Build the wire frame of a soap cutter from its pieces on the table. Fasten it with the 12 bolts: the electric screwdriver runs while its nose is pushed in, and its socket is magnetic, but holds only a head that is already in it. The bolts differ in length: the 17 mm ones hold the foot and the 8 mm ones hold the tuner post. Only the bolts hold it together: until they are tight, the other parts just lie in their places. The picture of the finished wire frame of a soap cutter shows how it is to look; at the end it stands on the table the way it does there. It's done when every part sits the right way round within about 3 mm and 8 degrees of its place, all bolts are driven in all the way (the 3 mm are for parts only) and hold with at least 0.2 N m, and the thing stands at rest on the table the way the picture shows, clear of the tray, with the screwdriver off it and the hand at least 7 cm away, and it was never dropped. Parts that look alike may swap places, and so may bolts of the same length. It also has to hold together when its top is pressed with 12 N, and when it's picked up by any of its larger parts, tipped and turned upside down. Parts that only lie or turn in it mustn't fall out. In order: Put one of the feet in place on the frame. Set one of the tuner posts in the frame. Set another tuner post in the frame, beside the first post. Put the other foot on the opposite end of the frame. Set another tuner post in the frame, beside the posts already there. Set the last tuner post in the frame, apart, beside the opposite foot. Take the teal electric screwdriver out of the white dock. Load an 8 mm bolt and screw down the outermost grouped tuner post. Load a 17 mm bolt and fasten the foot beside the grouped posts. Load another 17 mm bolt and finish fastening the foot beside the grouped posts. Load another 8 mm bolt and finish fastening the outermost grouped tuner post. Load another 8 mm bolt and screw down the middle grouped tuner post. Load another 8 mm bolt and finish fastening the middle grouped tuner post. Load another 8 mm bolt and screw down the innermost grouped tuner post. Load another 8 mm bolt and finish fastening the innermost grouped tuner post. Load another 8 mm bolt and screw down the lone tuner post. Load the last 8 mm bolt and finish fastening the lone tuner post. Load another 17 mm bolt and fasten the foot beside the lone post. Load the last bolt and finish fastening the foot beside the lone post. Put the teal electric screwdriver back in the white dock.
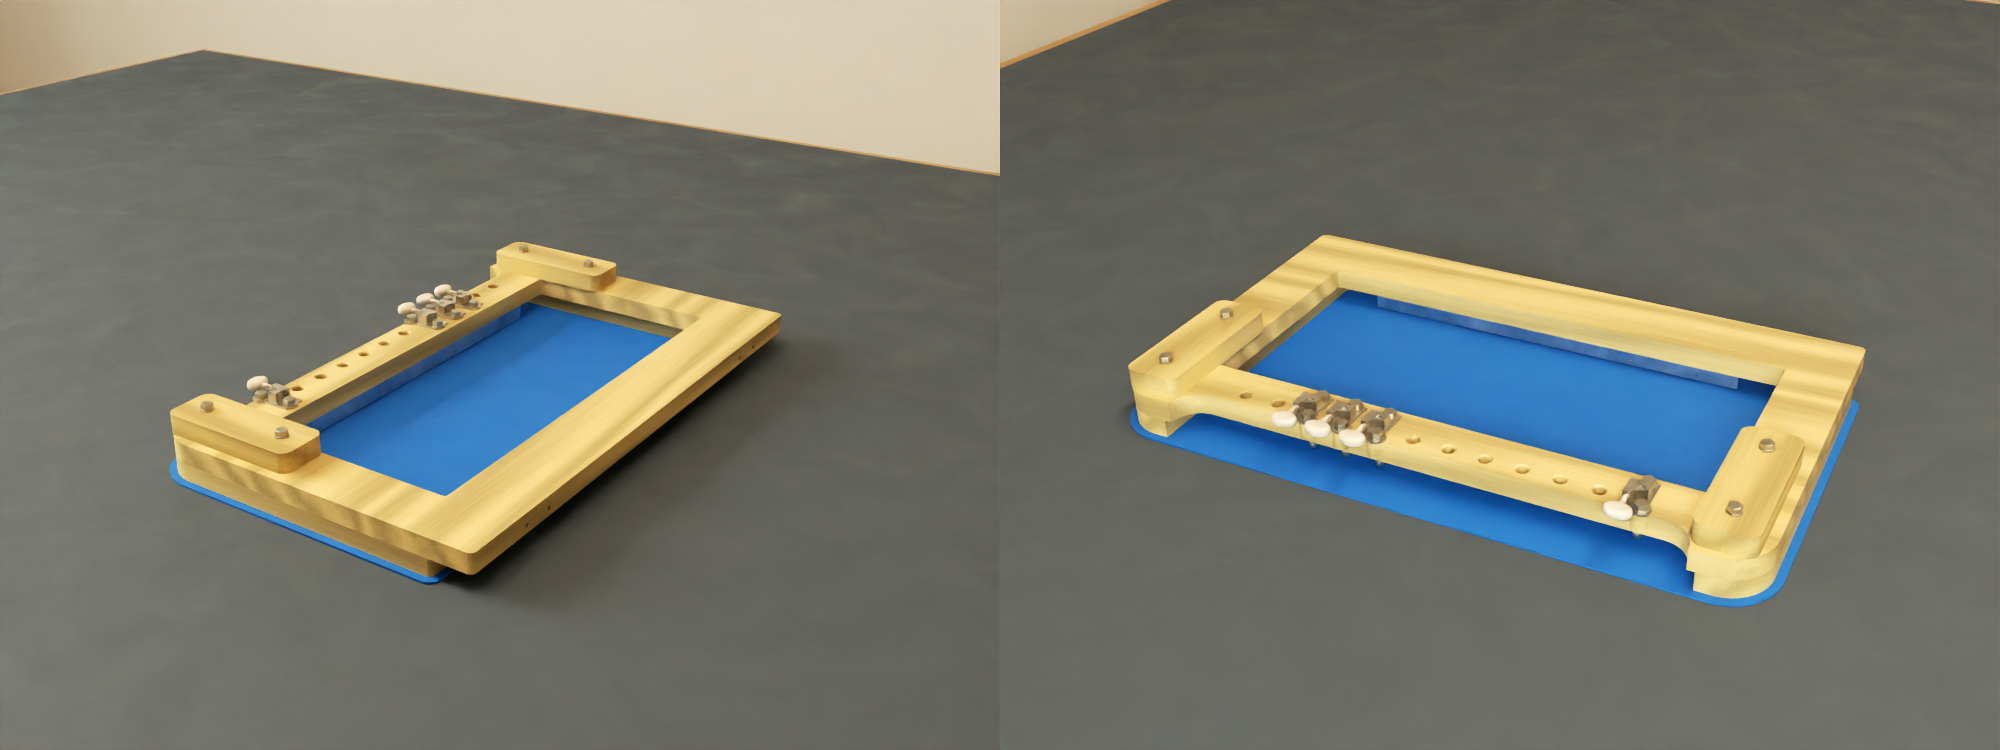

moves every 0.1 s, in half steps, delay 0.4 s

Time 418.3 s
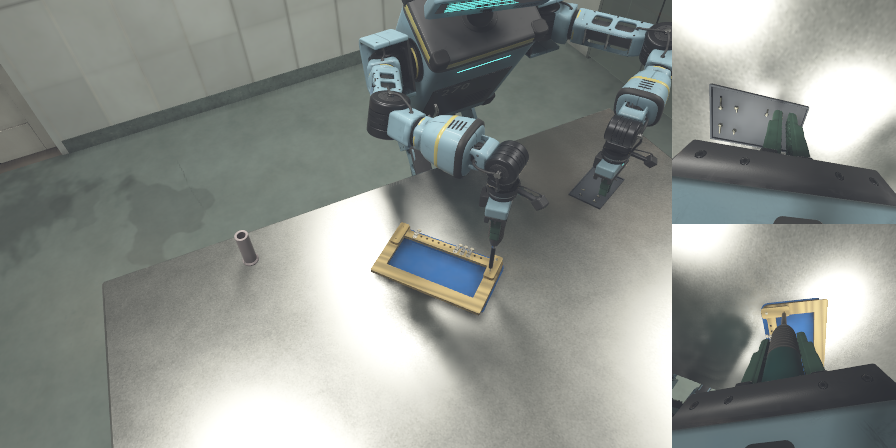C549 R567753452501600499460500408036e508700503 L659797515503600497432500427008e698722579

hold
hold
hold
hold
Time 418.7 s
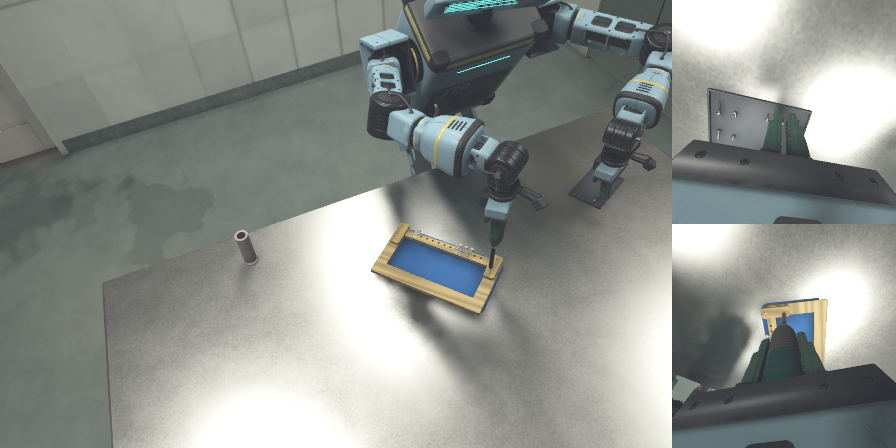C549 R567753452501600499460500408036e508700503 L659798515504600497431500427008e698722578

hold
hold
hold
hold
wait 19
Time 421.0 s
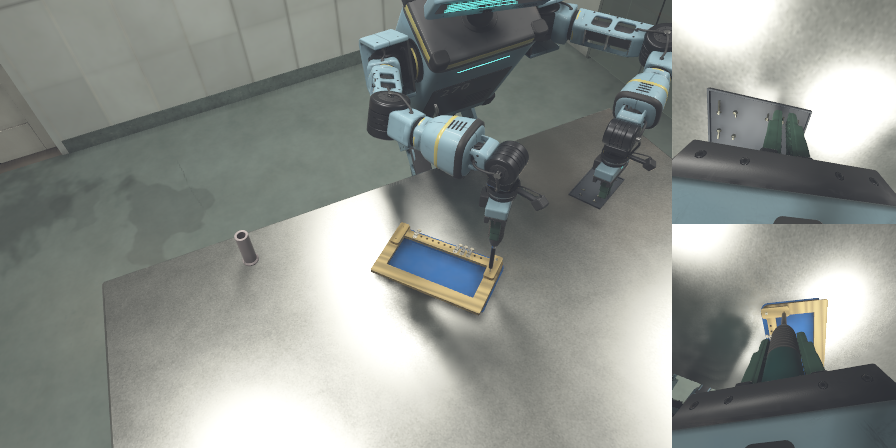C549 R567753452501600499460500408036e508700503 L659798515503600497431500427008e698722578

hold
hold
hold
hold
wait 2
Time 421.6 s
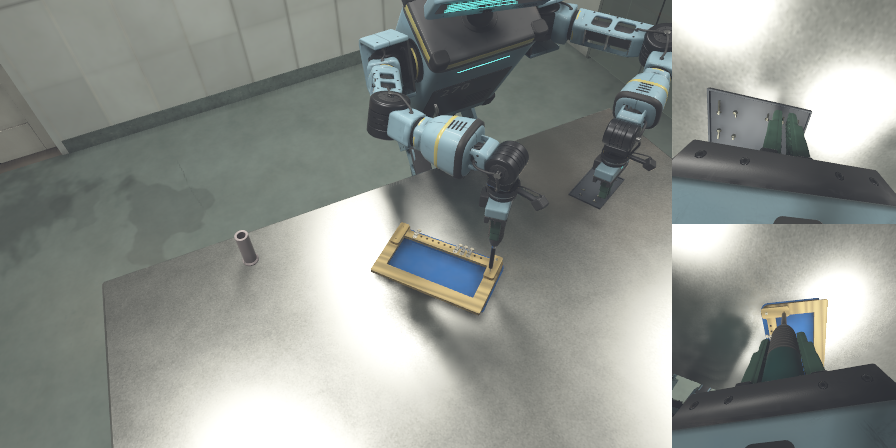C549 R567753452501600499460500408036e508700503 L659798515503600497431500427008e698722578

hold
hold
hold
hold
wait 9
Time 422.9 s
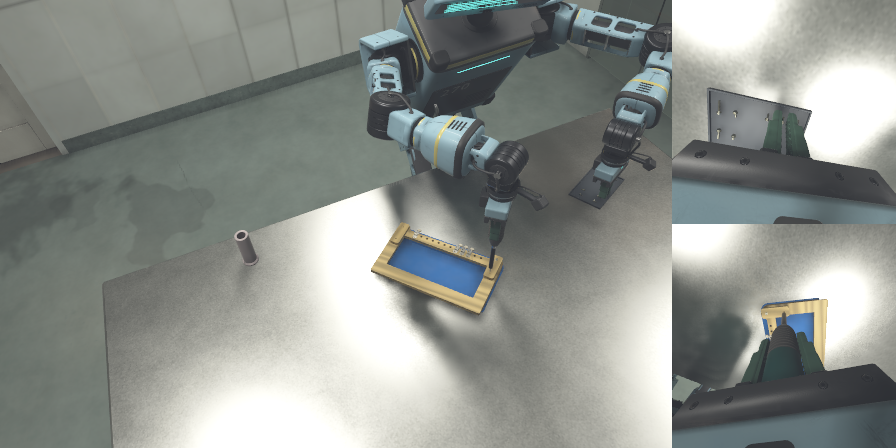C549 R567753452501600499460500408036e508700503 L659798515504600497431500427008e698722578

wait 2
L500502500
R500498500 L500504500
R500500500 L498506500500502500500
R502502500 L498510500500506500500
R502502500 L500512500500508500500
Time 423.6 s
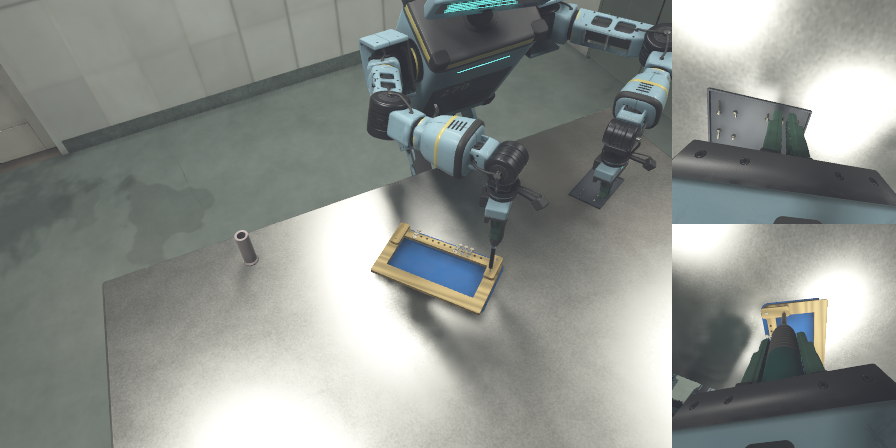C549 R567753452501600499460500408036e508700503 L659798515503600497431500427008e698722578

R502502500 L500512500498506500500
R500504500 L500510500498506500500
R500504500 L500508502
R500502500 L500504500500502500500
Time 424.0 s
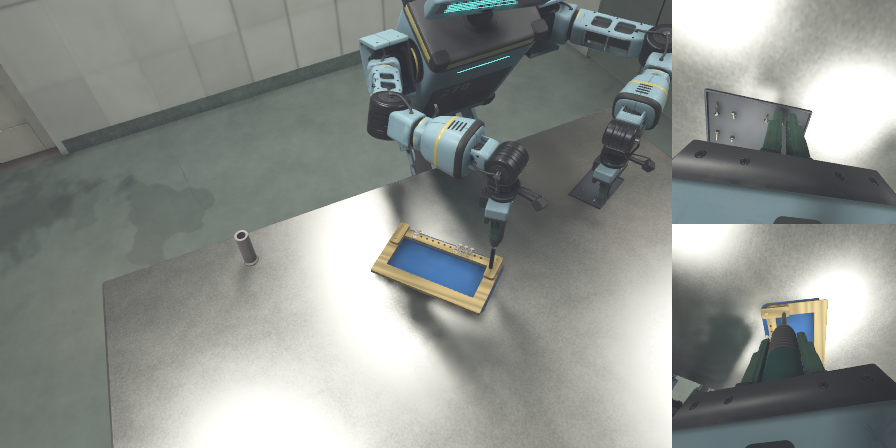C549 R567754452501600499460500408036e508700503 L658799515503600497430500429008e697723578

Re502494502 L498502500
R500500500 L498502500
L500502500
hold
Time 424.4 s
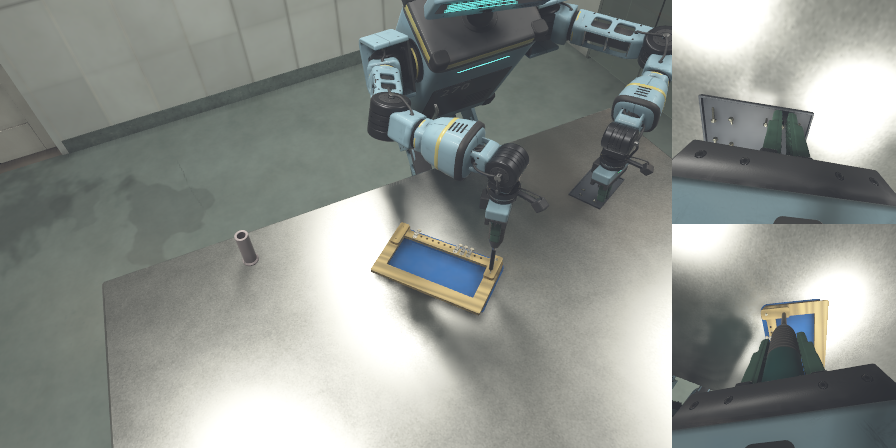C549 R567755452501600499460500408036e508701503 L658802515503600496427500432008e698724578

R500498500
hold
hold
hold
